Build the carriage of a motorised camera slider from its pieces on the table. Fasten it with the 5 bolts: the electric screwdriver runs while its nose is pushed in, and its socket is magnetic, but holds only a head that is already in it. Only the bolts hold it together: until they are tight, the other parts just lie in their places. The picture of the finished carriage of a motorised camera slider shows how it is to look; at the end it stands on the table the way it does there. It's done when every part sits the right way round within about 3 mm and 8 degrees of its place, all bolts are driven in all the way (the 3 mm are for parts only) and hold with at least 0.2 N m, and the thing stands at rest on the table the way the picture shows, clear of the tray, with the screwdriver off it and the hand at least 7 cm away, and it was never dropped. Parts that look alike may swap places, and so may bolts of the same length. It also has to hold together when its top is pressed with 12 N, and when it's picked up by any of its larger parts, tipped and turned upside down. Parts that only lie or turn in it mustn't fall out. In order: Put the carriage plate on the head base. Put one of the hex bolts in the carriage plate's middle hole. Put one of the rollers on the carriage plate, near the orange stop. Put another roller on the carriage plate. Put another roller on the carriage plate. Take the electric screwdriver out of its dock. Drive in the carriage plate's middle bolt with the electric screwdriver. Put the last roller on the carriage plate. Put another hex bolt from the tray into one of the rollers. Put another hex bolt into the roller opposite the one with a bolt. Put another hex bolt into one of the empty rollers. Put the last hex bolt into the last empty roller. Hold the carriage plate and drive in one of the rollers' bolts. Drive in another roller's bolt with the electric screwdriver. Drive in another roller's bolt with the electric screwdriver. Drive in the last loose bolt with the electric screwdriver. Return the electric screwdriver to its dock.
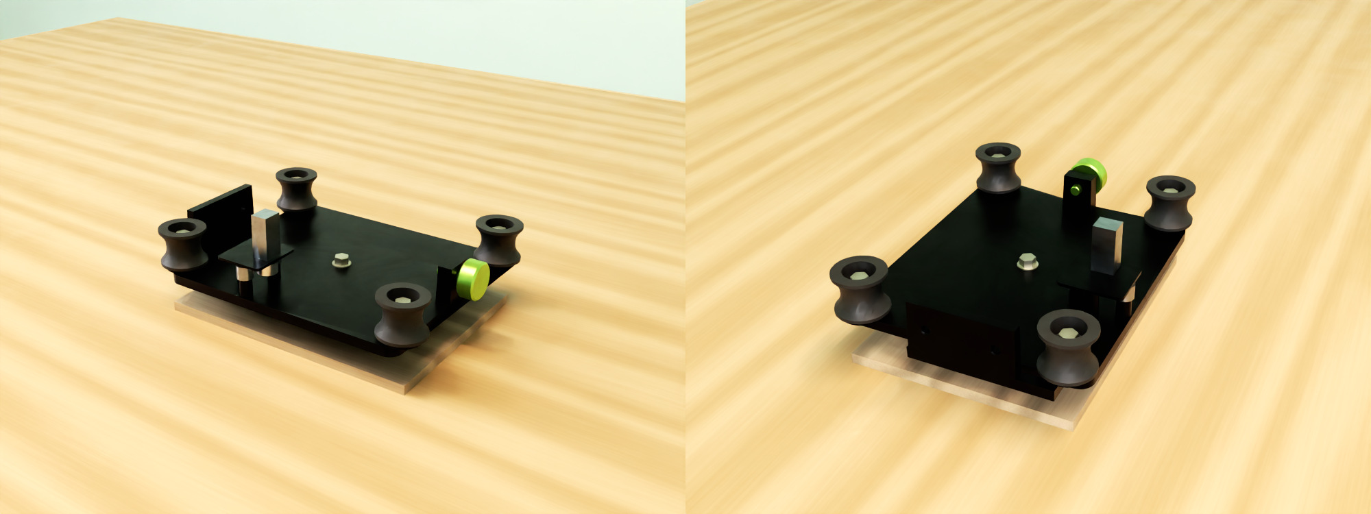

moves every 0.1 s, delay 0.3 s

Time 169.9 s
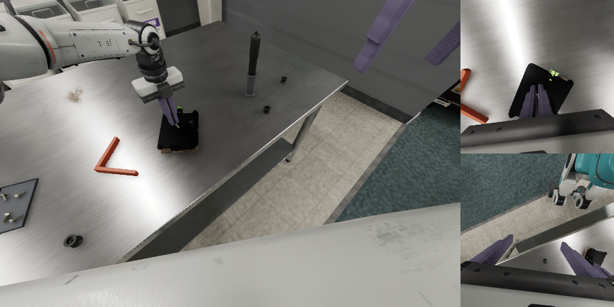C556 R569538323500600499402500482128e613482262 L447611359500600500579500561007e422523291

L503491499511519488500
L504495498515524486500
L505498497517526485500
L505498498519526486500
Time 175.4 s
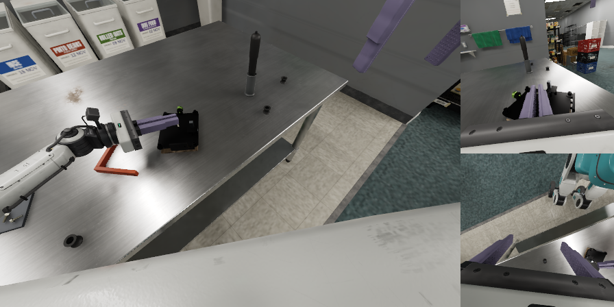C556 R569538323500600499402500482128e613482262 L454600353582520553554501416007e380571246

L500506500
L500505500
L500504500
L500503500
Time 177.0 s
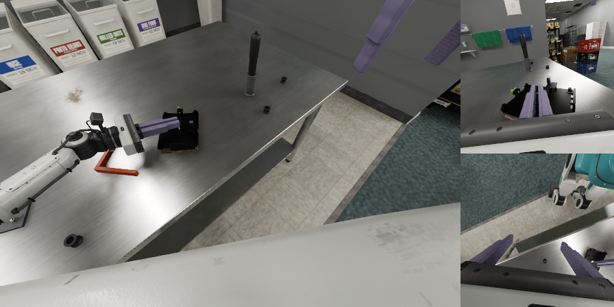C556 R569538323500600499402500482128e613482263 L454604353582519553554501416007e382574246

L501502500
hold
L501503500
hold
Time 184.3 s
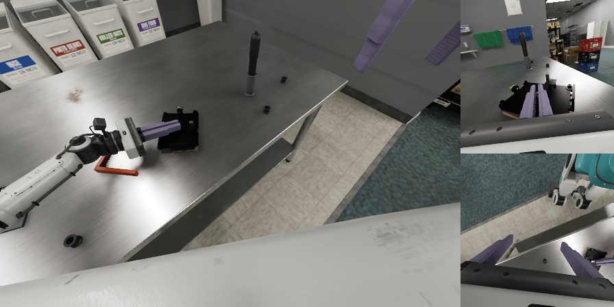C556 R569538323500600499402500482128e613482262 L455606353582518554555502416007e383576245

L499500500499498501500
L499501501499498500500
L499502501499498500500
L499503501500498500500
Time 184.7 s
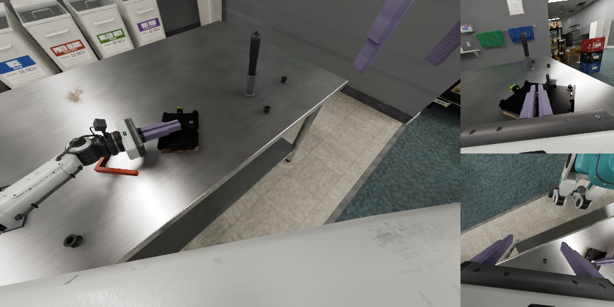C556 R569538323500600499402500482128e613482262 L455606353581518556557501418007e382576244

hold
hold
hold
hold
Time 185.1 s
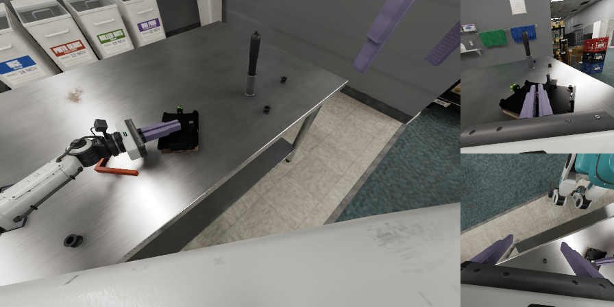C556 R569538323500600499402500482128e613482263 L454606353579518558559501419007e382576243

L498503500
hold
L497503501
L496503501
L495503501
L494504501
L494504501
L493504502
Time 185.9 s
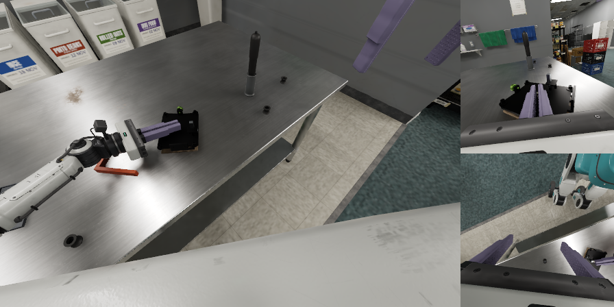C556 R569538323500600499402500482128e613482263 L454606353580518558559500419007e382576243

L491504503
hold
L493503502
L497501501
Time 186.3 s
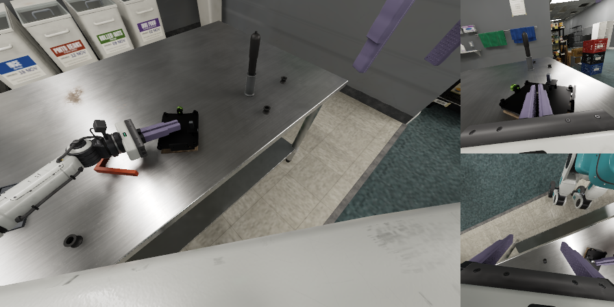C556 R569538323500600499402500482128e613482263 L454606353580517557558500419007e382576243

L498500501500500501500
L498500501500501501500
L499500501
L499502500500500501500
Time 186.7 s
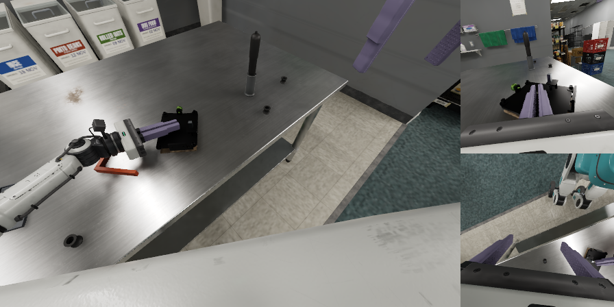C556 R569538323500600499402500482128e613482263 L453606353580518558559500419007e382576243

L499502500
L500504500500501500500
hold
hold
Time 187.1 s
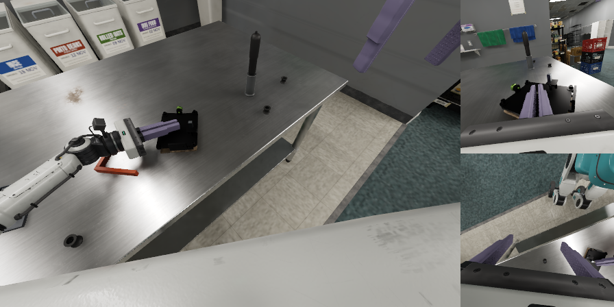C556 R569538323500600499402500482128e613482262 L453606353580518557557501418007e382576244

L500503501
L500503502
L501503502
L502503503
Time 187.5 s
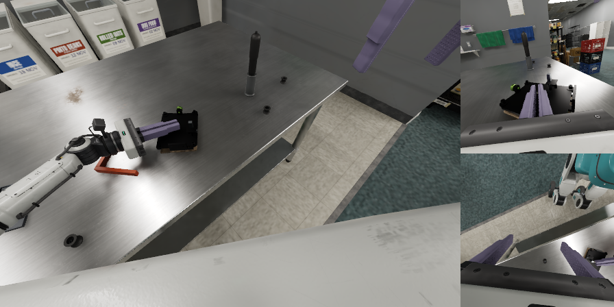C556 R569538323500600499402500482128e613482263 L453606353581518556557501418007e383576244

L502503504
hold
L503502503
L502501502500501501500
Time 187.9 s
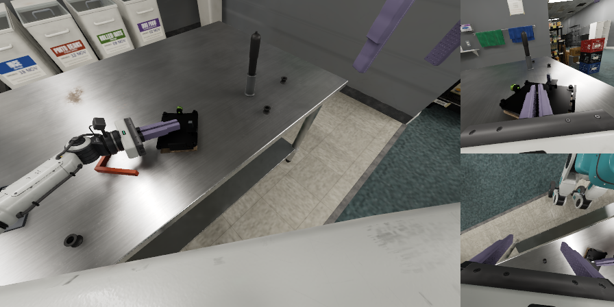C556 R569538323500600499402500482128e613482263 L454606354581518555556500417007e383576245

L502499500500502500500
L501500499501502500500
L501500498
L501501498500501500500
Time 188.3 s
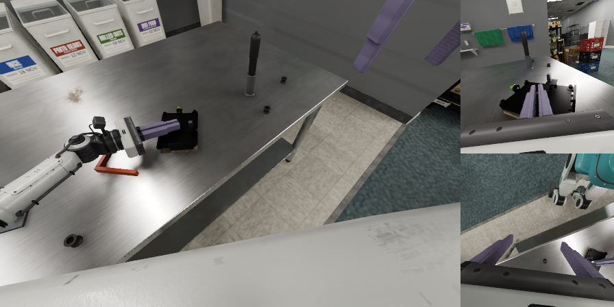C556 R569538323500600499402500482128e613482263 L454606354582519554555500417007e383575245

L501502498
hold
L501503499499500500500
L500503500
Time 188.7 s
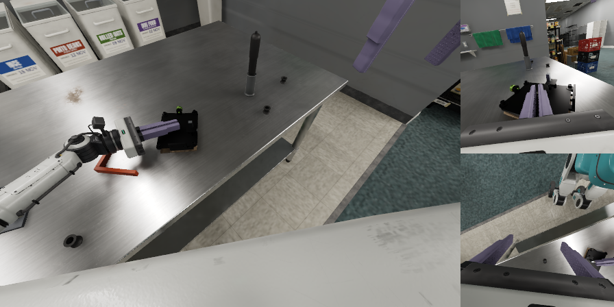C556 R569538323500600499402500482128e613482262 L454606353582519554554501416007e383575245

L500503500499499500500
L501503500
L502504499
L502503500
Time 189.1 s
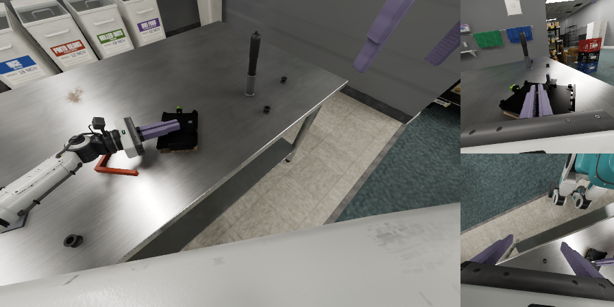C556 R569538323500600499402500482128e613482263 L454606353582518554555501416007e383576246

L503503500
L504503499
L505503499
L506503498
L507503498
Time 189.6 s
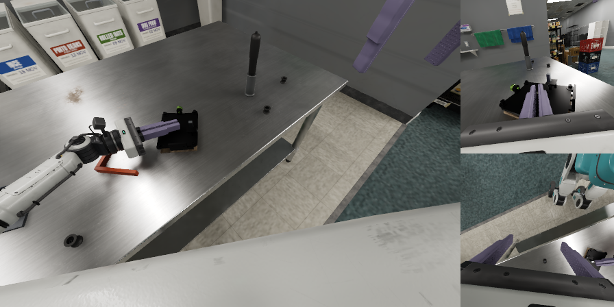C556 R569538323500600499402500482128e613482263 L454606353582519555556501417007e383576245

hold
L505502498499500499500
L503502499
L502502499500499499500
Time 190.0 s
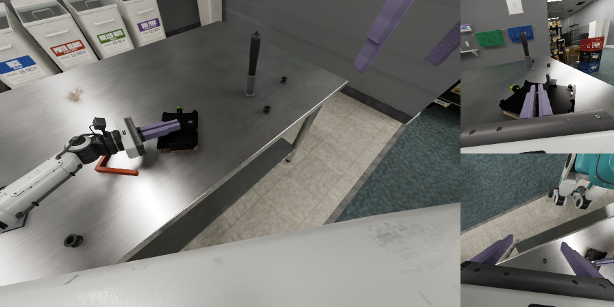C556 R569538323500600499402500482128e613482263 L454606353581519555556501417007e383576245

L501503499500499500500
L500503499499499500500
L499503500499499500500
L499503500499498500500
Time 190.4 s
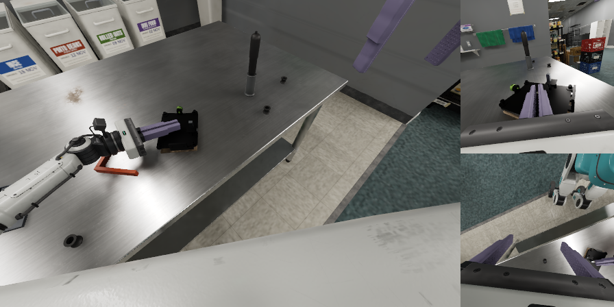C556 R569538323500600499402500482128e613482263 L454606353580518557557501418007e383576244

L499502500
L496502501
L495503502
hold
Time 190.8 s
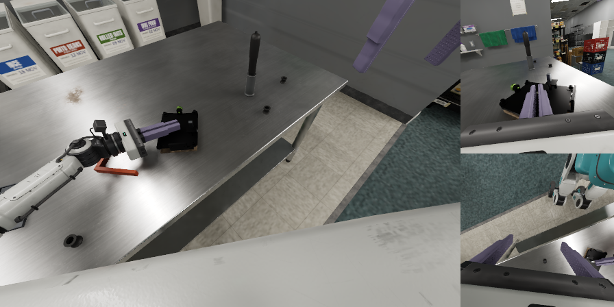C556 R569538323500600499402500482128e613482263 L454606353579518558559501419007e382576243

hold
hold
L495504503
L495504502
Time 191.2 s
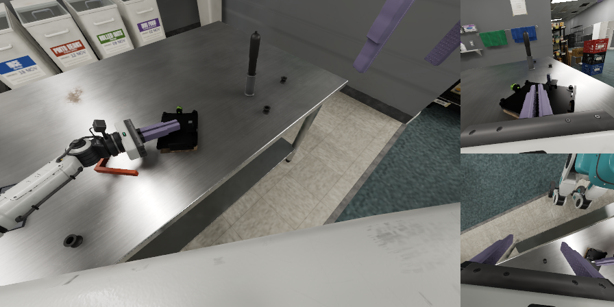C556 R569538323500600499402500482128e613482263 L453606353580518558559500419007e382577243

L496503501
hold
L497504501
L497504500
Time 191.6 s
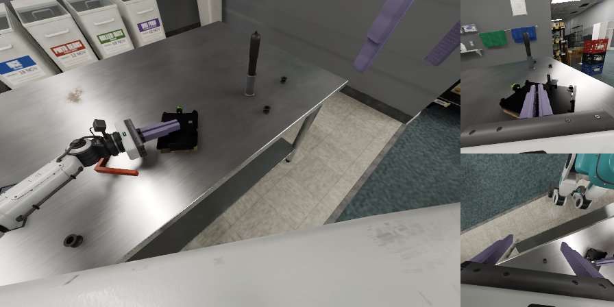C556 R569538323500600499402500482128e613482263 L453607353580517558559500419007e382577243

L497503498
L498504498
L498504497
L497503496
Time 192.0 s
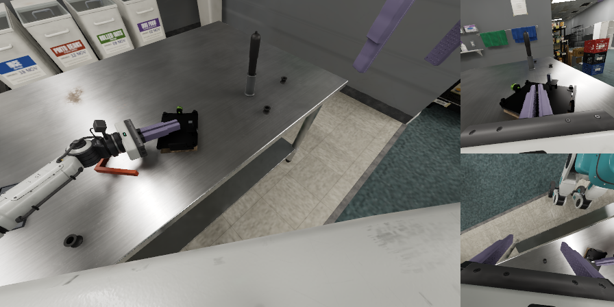C556 R569538323500600499402500482128e613482263 L454606353579517558559500419007e382577243

L498504495
L498504495
L498504495
hold
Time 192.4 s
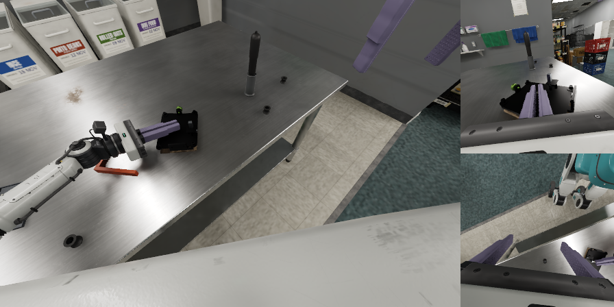C556 R569538323500600499402500482128e613482262 L453606353579517559560501420007e382577242

L499503497
L499501498
L499500499
L499501500
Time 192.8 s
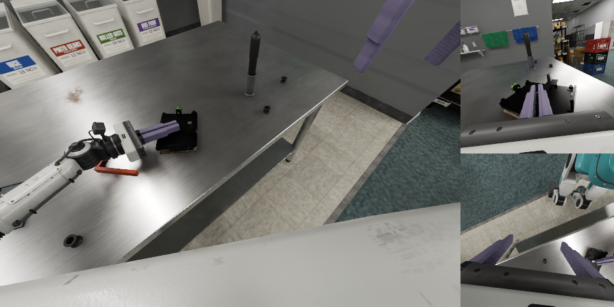C556 R569538323500600499402500482128e613482262 L453606352579517559560501420007e382577241

L499502501
L499503501
hold
hold
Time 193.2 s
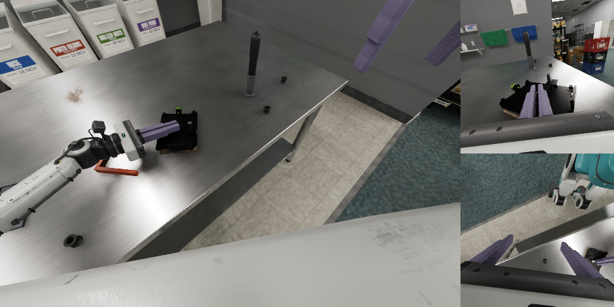C556 R569538323500600499402500482128e613482262 L453606352579518559559500420007e382576242

L500504500500500501500
L499504500
L498503500
L497503501
hold
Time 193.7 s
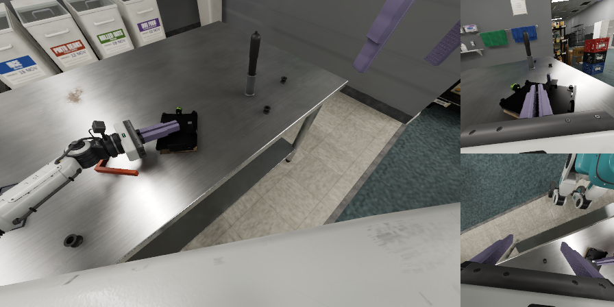C556 R569538323500600499402500482128e613482263 L453607352579518558559501419007e382576242

L496503500
L495503501
L494503502
L493504503
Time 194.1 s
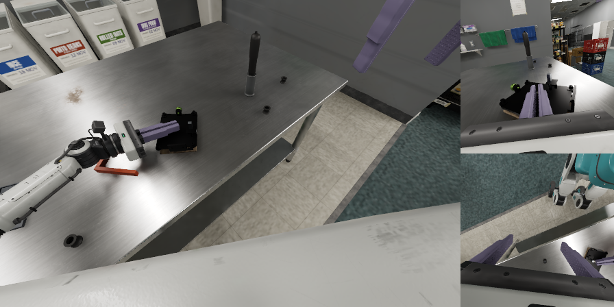C556 R569538323500600499402500482128e613482263 L453607352580518558559500419007e382576242

hold
hold
hold
hold
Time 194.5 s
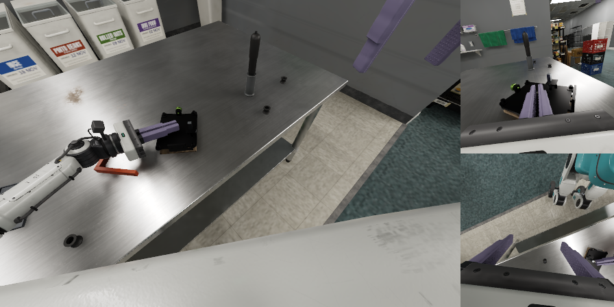C556 R569538323500600499402500482128e613482263 L453607352580517557558500419007e382577243

Le537546483
hold
L492505501
hold
L497504501500499501514
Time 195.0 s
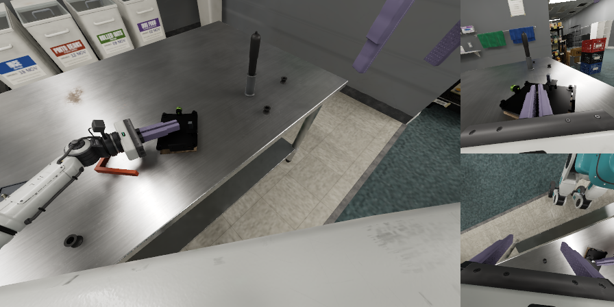C556 R569539323500600499402500482128e613482263 L453606353581518556557501418007e385581242

L497504501500499501510
hold
L497503500499500501500
hold
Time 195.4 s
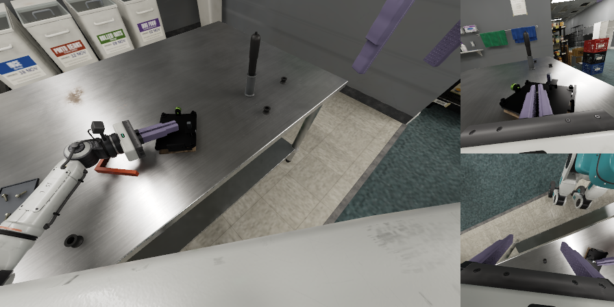C556 R569539323500600499402500482128e613482263 L452607353579517558559501419007e392589239

hold
hold
hold
hold
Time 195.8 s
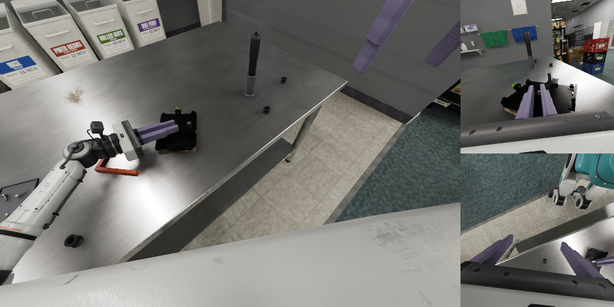C556 R569539323500600499402500482128e613482263 L452607353579518558559500419017e392589239

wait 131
L500501500
hold
L499496500
L497490498499500502503
L493484493497500505500
L488482485495500508508
L479485476491500512500
L472491468488500516514
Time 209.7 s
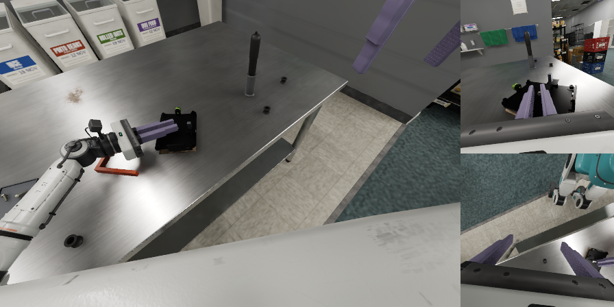C556 R569539323500600499402500482128e613482262 L451606352579520558559501419017e390587238

L468494464486500518500
L466495462486501519505
L465495461485501520500
L464495460485501521506
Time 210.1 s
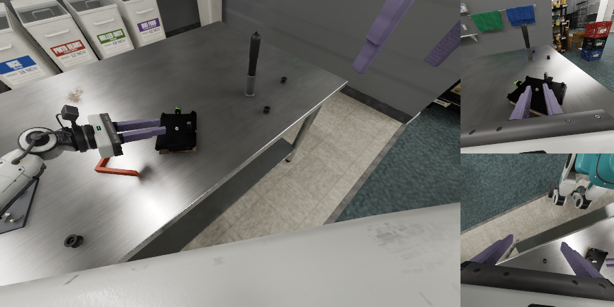C556 R569539323500600499402500482128e613482262 L443600343573540555560501420031e376572232

L464495460485501521500
L464494460485501520505
L464494460485500520500
L465494461485500519503
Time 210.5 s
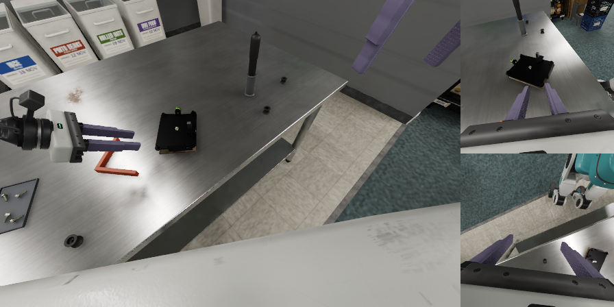C556 R569539323500600499402500482128e613482263 L428598326556571543559501420042e367554225

L471494466487501516500
L478495474490501512500
L486497484493501508500
L494499493496501504500
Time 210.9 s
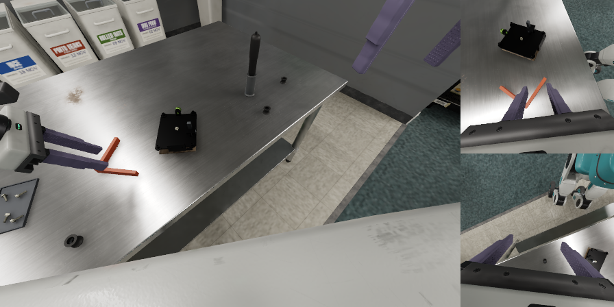C556 R569539323500600499402500482128e613482263 L412595308532591525560502420050e364545221

L499500498
hold
hold
hold
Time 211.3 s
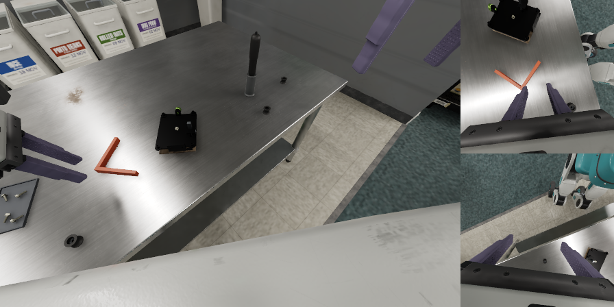C556 R569539323500600499402500482128e613482263 L406594301520597516559501419050e364543221

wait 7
R501500501500501500500
R506499502501504501500
R513498504502509502500
R520498507503514504500
R527498509504519505500
